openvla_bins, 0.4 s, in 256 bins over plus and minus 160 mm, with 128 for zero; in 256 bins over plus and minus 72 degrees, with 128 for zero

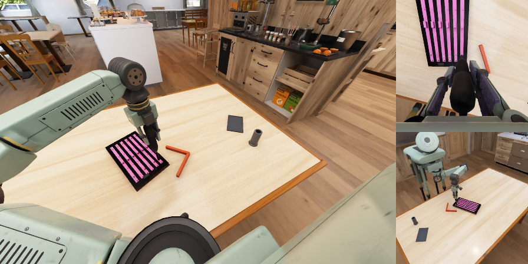R -183 23 516, -1 71 71, 68 -52 52, 31. Base. Head -26 45. Camera 551, 0 -71 -71

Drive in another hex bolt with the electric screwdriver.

128 128 128 128 128 128 1 128 128 128 128 128
